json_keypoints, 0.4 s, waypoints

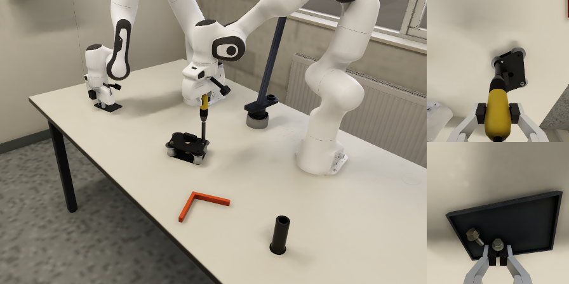R 477 -575 16, 0 0 -100, -4 100 0, 5. L 350 24 232, -1 1 -100, 99 17 -1, 31. Camera 1164 944 818, -58 -62 -53, -74 67 4
{"right": {"points": [477.4, -575.3, 136.3, 477.5, -587.7, 16.3, 476.5, -563.1, 16.3]}, "left": {"points": [351.2, 23.1, 352.1, 375.4, 28.5, 232.0, 325.2, 20.0, 232.3]}}

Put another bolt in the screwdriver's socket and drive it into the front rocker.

{"right": {"points": [477.5, -575.8, 140.3, 477.4, -585.5, 20.2, 476.6, -565.4, 20.3]}, "left": {"points": [347.8, 25.5, 352.1, 358.7, 27.2, 232.2, 338.9, 24.0, 232.0]}}
